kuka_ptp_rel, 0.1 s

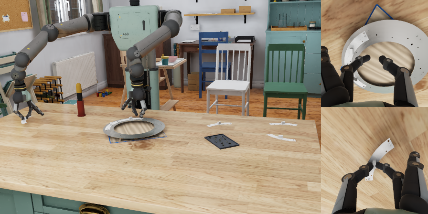R joints 85 45 -124 42 -60 24 -36, 588 -561 48, 0 0 -100, -66 76 0, 3, tips 0 -11 145, 23 87 142, 0 9 146, -23 89 140. L joints 87 5 -116 55 -67 15 11, 620 68 65, -5 -2 -100, 67 74 -4, 20, tips 0 20 145, 23 -102 129, 0 -18 147, -23 -102 129. Torso joints 755. Base. Camera 2376 333 622, -96 -8 -28, -7 100 -4

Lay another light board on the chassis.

R: PTP_REL {A1 0.53, A2 0.21, A3 0.03, A4 0.41, A5 -0.46, A6 -0.16, A7 -0.06}
R: GRIP(0.0)
L: PTP_REL {A1 -0.01, A2 -0.03, A3 -0.02, A4 -0.06, A5 0.00, A6 0.03, A7 -0.03}
L: GRIP(19.9)
